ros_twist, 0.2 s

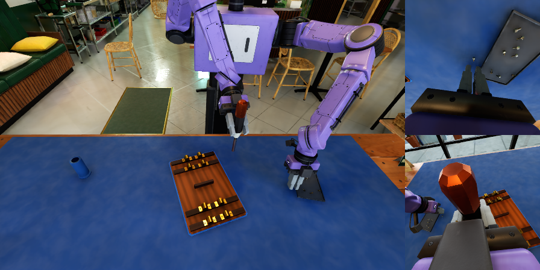R 515 30 229, 84 22 -49, 26 -97 0, 35. L 569 260 31, 21 0 -98, -6 100 -1, 10. Base. Camera 989 -58 634, -74 -5 -68, -9 100 2

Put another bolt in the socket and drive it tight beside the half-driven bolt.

right_twist: {linear: {x: 0.000, y: 0.000, z: 0.000}, angular: {x: 0.00, y: 0.00, z: 0.00}}
right_gripper: {position: 0.026}
left_twist: {linear: {x: -0.016, y: -0.007, z: -0.020}, angular: {x: 0.03, y: 0.03, z: 0.01}}
left_gripper: {position: 0.010}
cmd_vel: {linear: {x: 0.000, y: 0.000}, angular: {z: 0.00}}
